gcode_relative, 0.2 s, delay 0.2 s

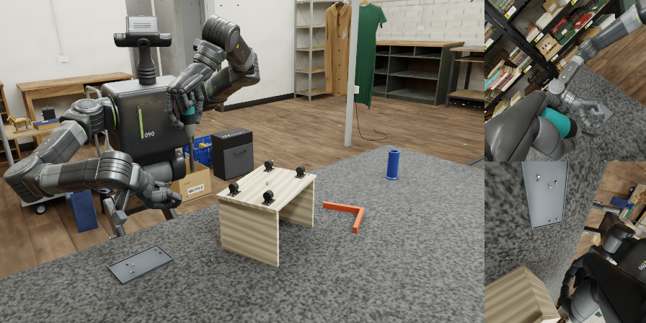R 508 -129 156, 22 91 -36, -78 -5 -62, 0, tips 18 39 106, 20 52 107, 6 44 66, -10 41 59, -21 41 54. L 524 -101 376, 2 0 -100, 10 99 1, 29, tips 15 -20 124, 24 -64 126, 7 -64 125, -10 -43 56, -22 -42 51. Base. Camera 1336 -492 600, -77 53 -35, 57 82 -4

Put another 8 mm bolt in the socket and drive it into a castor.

T1 G91 G1 X4.1 Y11.7 Z14.1 A5.9 B11.1 C-5.7 S0.2
T2 G91 G1 X0.3 Y-0.4 Z-0.2 A0.0 B0.0 C0.0 S14.2
